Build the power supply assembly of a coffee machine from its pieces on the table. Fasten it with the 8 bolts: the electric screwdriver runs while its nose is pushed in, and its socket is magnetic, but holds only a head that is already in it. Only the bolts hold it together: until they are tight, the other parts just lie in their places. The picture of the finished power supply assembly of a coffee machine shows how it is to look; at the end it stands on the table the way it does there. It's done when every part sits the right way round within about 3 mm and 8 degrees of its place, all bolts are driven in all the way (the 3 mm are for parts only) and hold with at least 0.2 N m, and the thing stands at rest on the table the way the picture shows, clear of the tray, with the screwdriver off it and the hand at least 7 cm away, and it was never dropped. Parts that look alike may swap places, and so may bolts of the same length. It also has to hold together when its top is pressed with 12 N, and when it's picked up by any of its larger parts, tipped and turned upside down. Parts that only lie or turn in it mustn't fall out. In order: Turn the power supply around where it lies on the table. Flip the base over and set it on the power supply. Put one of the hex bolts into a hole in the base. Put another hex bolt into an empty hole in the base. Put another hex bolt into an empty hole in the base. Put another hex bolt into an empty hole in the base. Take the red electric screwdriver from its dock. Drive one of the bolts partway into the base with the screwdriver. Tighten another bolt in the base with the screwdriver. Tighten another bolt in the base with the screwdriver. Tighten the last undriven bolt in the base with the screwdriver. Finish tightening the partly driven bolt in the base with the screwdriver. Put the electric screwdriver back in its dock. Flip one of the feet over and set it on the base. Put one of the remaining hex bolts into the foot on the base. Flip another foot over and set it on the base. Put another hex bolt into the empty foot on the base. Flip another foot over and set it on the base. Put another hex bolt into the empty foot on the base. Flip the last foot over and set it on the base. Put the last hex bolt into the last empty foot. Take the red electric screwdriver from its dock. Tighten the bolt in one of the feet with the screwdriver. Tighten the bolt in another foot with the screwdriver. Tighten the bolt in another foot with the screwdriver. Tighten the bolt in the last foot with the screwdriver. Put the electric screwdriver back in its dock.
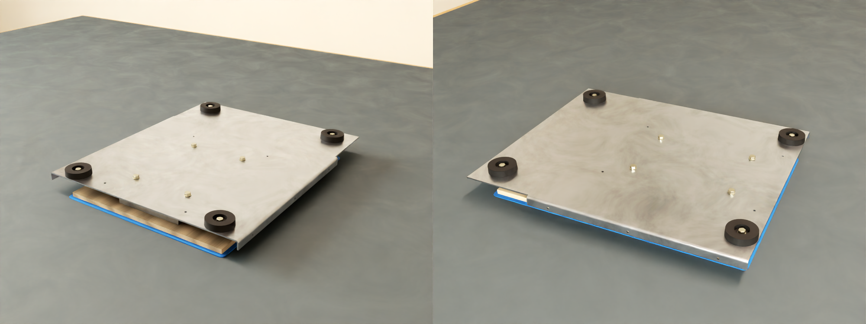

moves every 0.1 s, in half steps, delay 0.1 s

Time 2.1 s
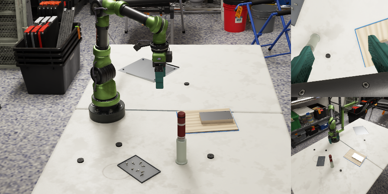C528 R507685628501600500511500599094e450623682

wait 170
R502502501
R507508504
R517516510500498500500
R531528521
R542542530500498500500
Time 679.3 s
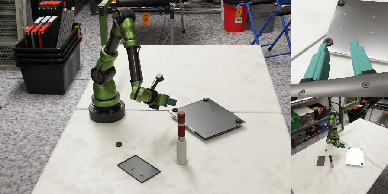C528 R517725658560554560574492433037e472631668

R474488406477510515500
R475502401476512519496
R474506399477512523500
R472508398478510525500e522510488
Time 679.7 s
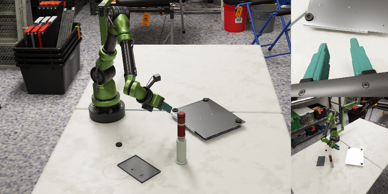C528 R511723637556570544569489429037e467629669

R468508399478510525500
R466508400478512525497
R469506395476512525500
R470508394476510525500
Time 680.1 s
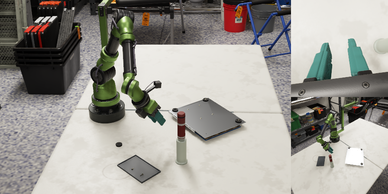C528 R503724614544586527565490425030e472632665

R467518397478510527500
R464532402481510528500
R467548412485508529500
R469562419488508530500
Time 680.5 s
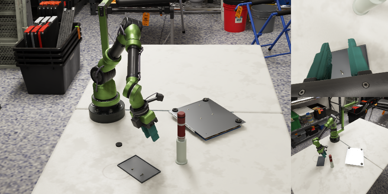C528 R496729592526596511562492422030e479639658

R473566426488506530500
R475564434489504528500
R477558448491504521500
R484552465494504514500
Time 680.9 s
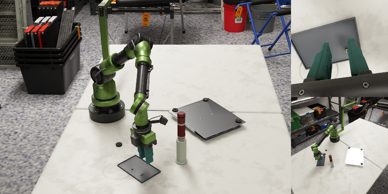C528 R489743576504600503560500420030e489653647

R493542481
R498528494496500501500
R502514499
R502504501500500500500
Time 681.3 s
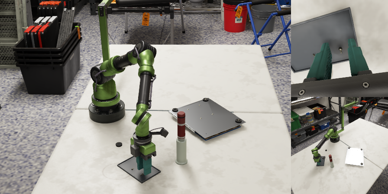C528 R488750573500600500559500419030e492660643

hold
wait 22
R500500500500500500484
hold
hold
